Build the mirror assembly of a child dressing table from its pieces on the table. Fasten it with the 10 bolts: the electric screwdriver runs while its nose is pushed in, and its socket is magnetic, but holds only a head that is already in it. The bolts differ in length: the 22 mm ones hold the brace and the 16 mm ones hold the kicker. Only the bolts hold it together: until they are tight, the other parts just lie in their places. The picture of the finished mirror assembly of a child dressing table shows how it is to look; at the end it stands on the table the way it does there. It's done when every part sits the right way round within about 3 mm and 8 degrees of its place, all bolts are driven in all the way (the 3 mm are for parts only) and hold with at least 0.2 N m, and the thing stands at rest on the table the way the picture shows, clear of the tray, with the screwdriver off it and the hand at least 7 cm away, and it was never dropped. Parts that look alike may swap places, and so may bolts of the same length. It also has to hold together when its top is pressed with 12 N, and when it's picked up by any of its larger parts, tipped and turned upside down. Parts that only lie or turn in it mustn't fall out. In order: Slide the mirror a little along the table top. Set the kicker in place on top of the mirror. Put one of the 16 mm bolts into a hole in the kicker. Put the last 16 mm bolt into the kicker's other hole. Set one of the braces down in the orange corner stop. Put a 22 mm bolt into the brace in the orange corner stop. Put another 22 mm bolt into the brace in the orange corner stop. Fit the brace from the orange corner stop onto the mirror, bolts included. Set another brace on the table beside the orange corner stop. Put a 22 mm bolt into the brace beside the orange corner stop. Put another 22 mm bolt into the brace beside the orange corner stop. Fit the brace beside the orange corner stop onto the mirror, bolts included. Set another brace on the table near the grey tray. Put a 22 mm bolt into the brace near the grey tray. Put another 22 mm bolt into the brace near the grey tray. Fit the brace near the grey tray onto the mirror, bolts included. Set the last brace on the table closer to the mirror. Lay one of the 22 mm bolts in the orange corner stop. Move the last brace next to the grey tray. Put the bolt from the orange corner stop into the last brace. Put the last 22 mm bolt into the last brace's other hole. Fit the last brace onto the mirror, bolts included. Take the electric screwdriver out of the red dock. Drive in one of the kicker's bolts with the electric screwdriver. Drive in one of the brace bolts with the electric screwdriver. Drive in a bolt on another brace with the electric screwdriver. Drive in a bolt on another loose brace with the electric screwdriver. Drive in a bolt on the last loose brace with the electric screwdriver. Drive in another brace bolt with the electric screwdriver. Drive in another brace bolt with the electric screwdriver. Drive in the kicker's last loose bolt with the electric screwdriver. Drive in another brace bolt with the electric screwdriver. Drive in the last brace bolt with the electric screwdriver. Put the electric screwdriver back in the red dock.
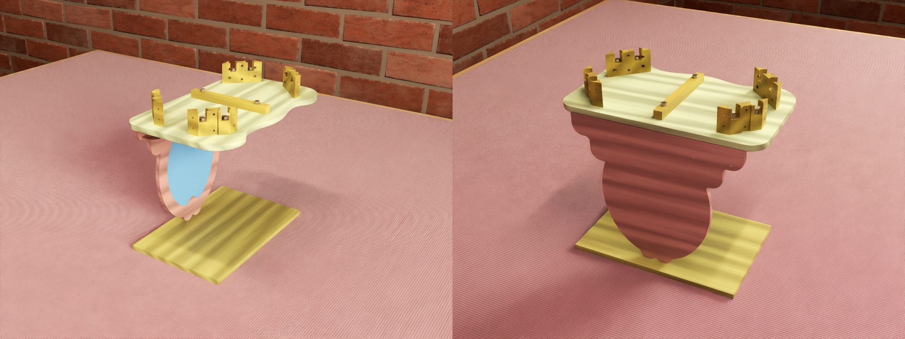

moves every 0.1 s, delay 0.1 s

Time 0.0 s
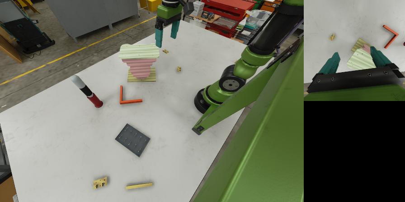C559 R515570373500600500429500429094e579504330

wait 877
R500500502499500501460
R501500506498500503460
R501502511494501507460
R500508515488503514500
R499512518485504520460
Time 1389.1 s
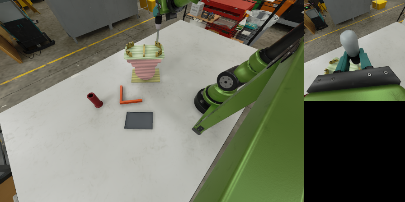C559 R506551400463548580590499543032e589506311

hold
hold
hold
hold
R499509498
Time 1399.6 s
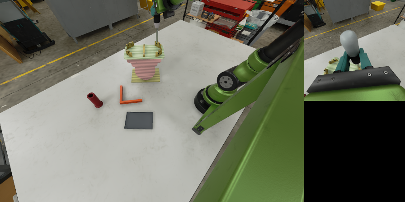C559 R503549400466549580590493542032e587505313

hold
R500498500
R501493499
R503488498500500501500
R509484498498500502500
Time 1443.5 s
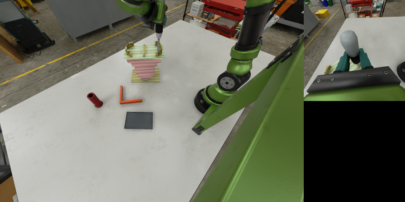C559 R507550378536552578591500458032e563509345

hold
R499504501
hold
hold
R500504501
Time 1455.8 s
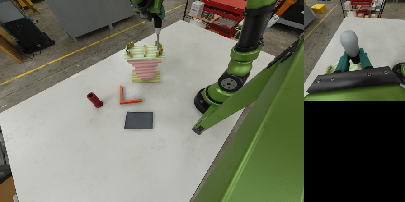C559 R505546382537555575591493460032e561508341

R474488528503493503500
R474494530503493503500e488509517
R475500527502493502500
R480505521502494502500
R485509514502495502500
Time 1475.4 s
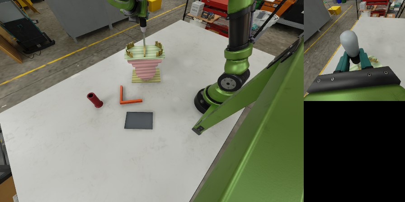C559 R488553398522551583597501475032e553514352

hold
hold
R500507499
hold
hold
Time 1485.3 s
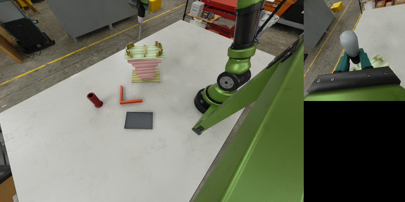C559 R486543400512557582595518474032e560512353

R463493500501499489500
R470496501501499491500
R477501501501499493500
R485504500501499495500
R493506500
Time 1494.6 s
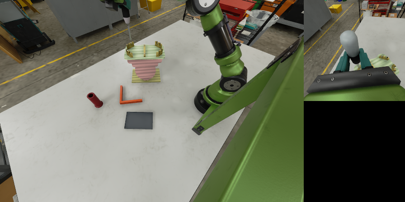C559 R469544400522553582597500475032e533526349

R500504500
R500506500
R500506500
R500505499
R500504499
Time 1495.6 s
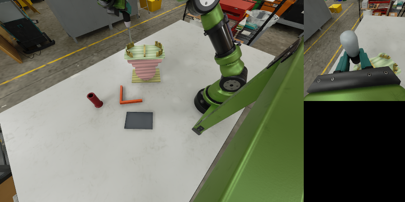C559 R469548400521553582597500475032e534526350

R500500500
hold
hold
hold
hold
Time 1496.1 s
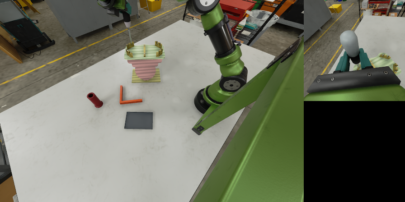C559 R469548400522552582597500475032e534526350

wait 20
R500502499
R500504499
R500507499
R500508499e500502506
R501509498
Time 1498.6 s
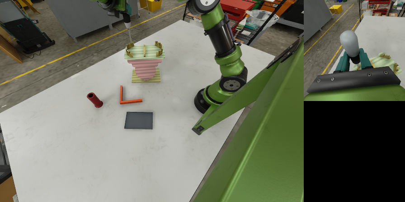C559 R469549400521551583597501475032e534526350

R501510498
R500508498
R500508499
hold
hold
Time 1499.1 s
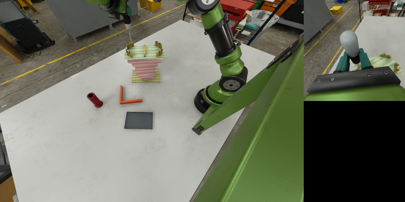C559 R469550399521551584597501475032e535526351

hold
hold
hold
hold
hold
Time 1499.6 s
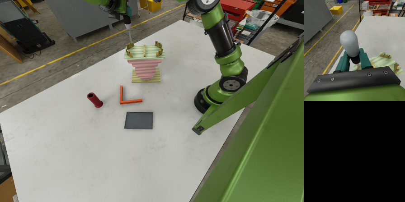C559 R469550399521551583597501475032e535526351

hold
R500507499
hold
hold
R500507498
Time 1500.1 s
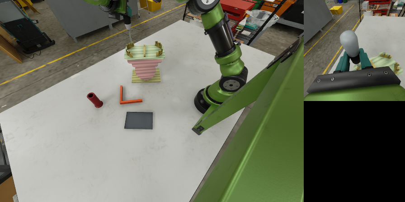C559 R469550399521551584597501475032e535526351

hold
R501507498
hold
hold
hold
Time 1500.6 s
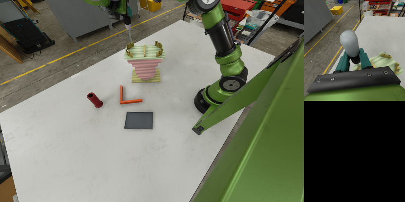C559 R469551399521550584597502475032e535526351

hold
hold
hold
hold
R500507499
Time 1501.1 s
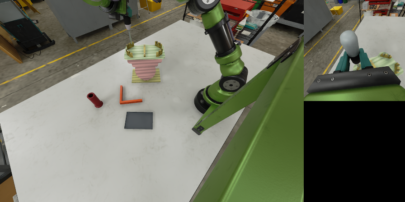C559 R469551399521551584597502475032e535526352

hold
hold
hold
hold
hold
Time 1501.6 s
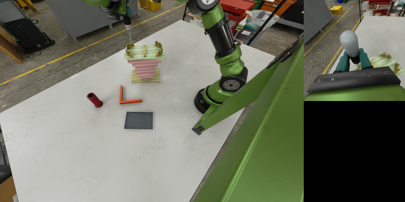C559 R469551399521551584597501475032e535526352

R500507498
hold
hold
hold
R501507499
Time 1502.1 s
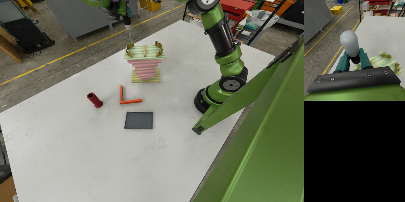C559 R469551399521550584597501475032e535526351

hold
R501507499
hold
hold
hold
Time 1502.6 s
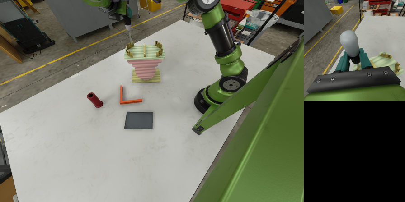C559 R469551399521551584597502475032e535526352

hold
hold
hold
hold
hold
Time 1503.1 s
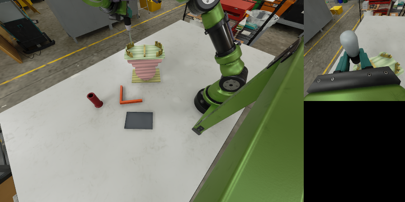C559 R469552399521551584597502475032e535526352

hold
hold
R501506498
hold
hold
hold
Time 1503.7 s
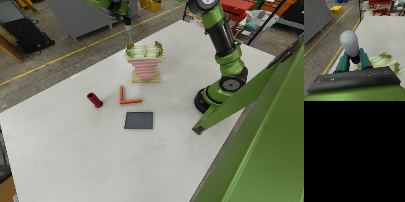C559 R469552399521551584597502475032e535526352

hold
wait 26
R504503496501500503500
R509500494505500507500
R511499492507501509500
R512500491507501509500
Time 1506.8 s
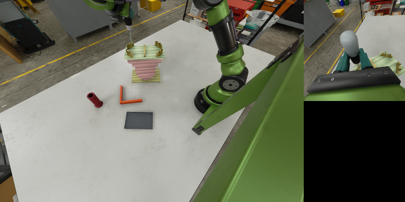C559 R472551397517547586597510476032e538523352

R510502491507500508500
R508502493506500507500
R505501496
hold
R500500501500501500500
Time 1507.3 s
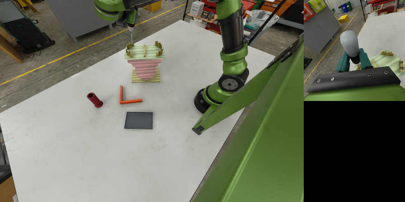C559 R476551394512541590595522477032e545518352

R498499502499501499500
R497498502498500497500
R497497503498500497500
R497497503498500497500
R497497503498500497500
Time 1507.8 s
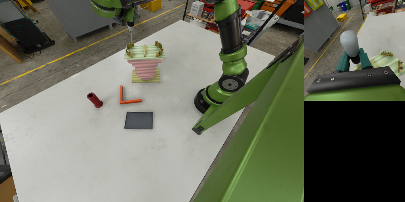C559 R474551395515543589595518476032e544519351

R497497503498500498500
R497498503499500498500
R497498503499500498500
R497497503499500498500
R497497503499500498500
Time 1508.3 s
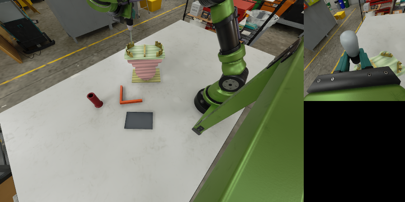C559 R473550397517546587596512475032e541521351

R496498502498499498500
R496498503498499498500
R497498503498500497500
R498498501498500498500
R499499500
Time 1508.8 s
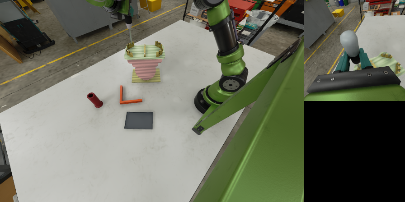C559 R471549398519549585597507475032e538523351

hold
hold
hold
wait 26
Re500498494
Re500496490
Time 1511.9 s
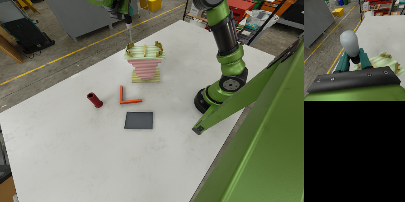C559 R471549398519549585597507475032e538523351

hold
hold
hold
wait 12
R500497500
R500493500
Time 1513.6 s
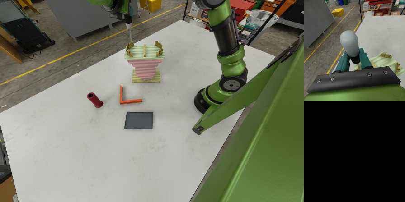C559 R471549398519549585597507475032e538522349

R500488499500497500500
R498485495500491499500
R496484490499483498500
R493486482499477498500
R491488477499474498500
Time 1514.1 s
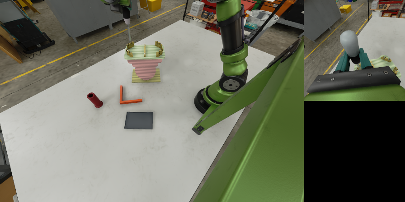C559 R470543395504550587600505493032e543518348

R491491474499473497500
R492496474499474497500
R493502478499478498500
R495506485499484498500
R497508492500491499500
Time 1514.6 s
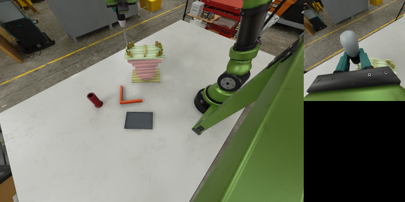C559 R466541383468552579593500537032e560509345

R499508496500496500500
hold
hold
hold
hold
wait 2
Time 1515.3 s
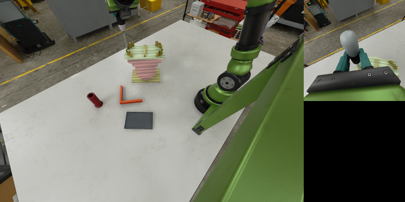C559 R465544381464553577591500542032e563508344

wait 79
R500501500
R500503500
R500505500
R500507500
R500506500
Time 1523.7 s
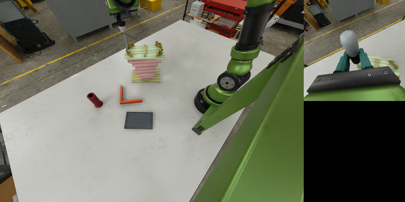C559 R465546381464553577591500542032e563509345

R500504500
R500503500
R500502500
R500501500
hold
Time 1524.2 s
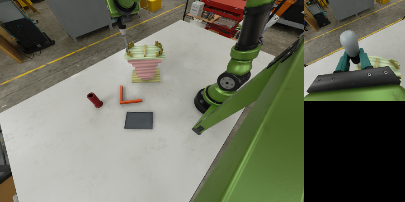C559 R465548382464553577591500542032e563509345

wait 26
R500500499
R500502499
R500504499
R501506499
R501508499
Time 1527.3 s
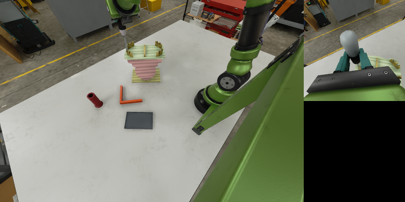C559 R465549381464552577591500542032e562509345

R501509499
hold
R501507500
R500507500
hold
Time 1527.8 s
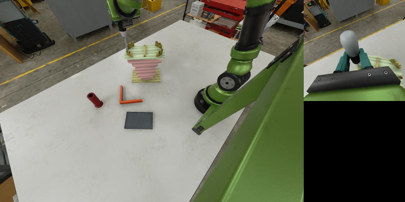C559 R465550381463551578591500543032e563509345

R500507500
R501507500
hold
R501507501
R502507501
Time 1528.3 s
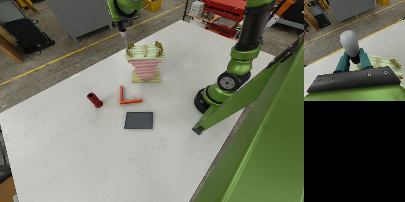C559 R465550381463551578590500543032e563509345

hold
hold
hold
R502507501
hold
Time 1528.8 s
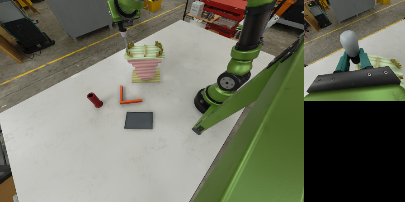C559 R465550381463551577590501543032e563508344

R502507501
hold
R502507501
R503507501
hold
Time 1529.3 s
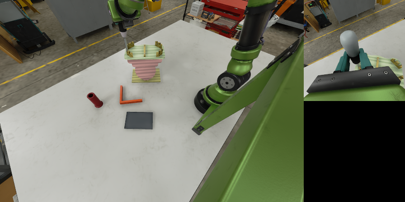C559 R465550381462551577590501543032e563508344

hold
R502507502
hold
hold
hold
